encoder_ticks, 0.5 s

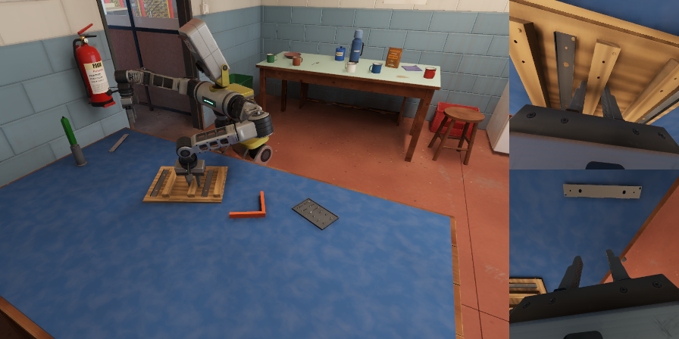R joints 105 52 -84 103 -76 105 84, 420 -230 153, 0 1 -100, -50 -87 -1, 45. L joints 115 61 -123 98 -64 81 77, 410 297 26, -18 -19 -97, 73 -69 0, 27. Torso joints 230. Base. Camera 873 1196 734, -56 -62 -55, -74 67 -1
3248,2637,1095,3225,1185,3246,3004,45,3362,2740,649,3167,1321,2967,2922,27,230,0,0,2048

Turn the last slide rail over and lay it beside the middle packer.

3205,2641,1093,3178,1135,3229,2734,49,3379,2742,659,3167,1329,2992,2927,38,230,0,0,2048
